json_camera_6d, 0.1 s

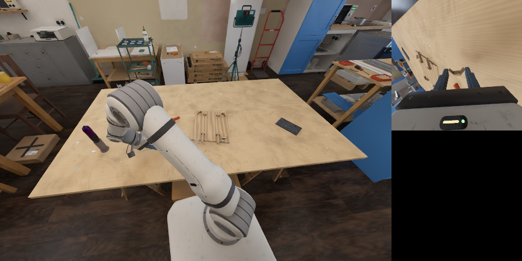R -216 90 751, 65 34 68, -74 48 46, 40. Base. Head -14 48. Camera 675, 0 -67 -74
{"arm": {"position": [-0.216, 0.090, 0.751], "rotation": [0.169, 0.806, -0.568, -0.744, 0.482, 0.463], "gripper": 0.040}, "base": [0.000, 0.000, 0.000], "head": [-0.252, 0.836]}

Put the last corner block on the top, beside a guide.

{"arm": {"position": [-0.187, 0.078, 0.761], "rotation": [0.388, 0.658, -0.646, -0.667, 0.683, 0.296], "gripper": 0.036}, "base": [0.000, 0.000, 0.000], "head": [-0.251, 0.836]}
